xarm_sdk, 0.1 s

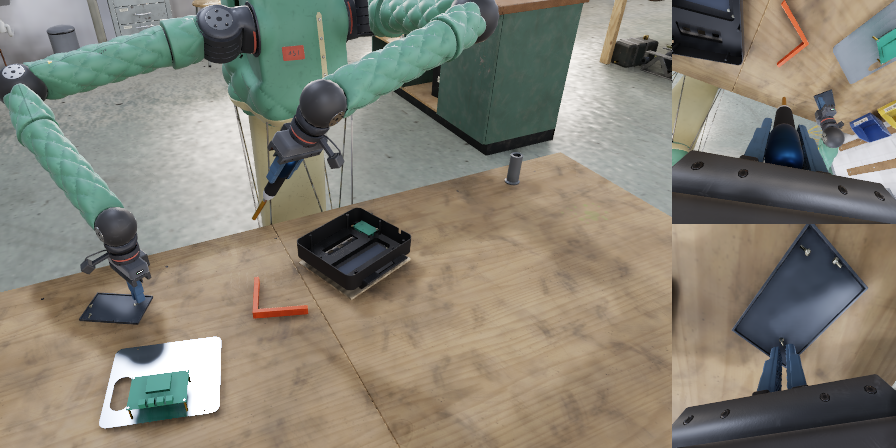R 585 -634 27, 0 0 -100, -91 -41 0, 8. L 723 -282 355, -41 -34 -85, 38 -91 19, 34. Camera 1693 -548 913, -76 31 -57, 39 92 -2
right.set_servo_cartesian([584.8, -634.1, 26.6, -179.8, 0.0, -65.9])
right.set_gripper_position(62)
left.set_servo_cartesian([722.7, -282.0, 354.8, 167.6, 29.9, 16.6])
left.set_gripper_position(263)

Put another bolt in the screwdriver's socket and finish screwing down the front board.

right.set_servo_cartesian([584.6, -633.7, 19.8, -180.0, -0.2, -66.4])
right.set_gripper_position(70)
left.set_servo_cartesian([722.8, -282.0, 355.7, 167.5, 30.0, 16.6])
left.set_gripper_position(1)
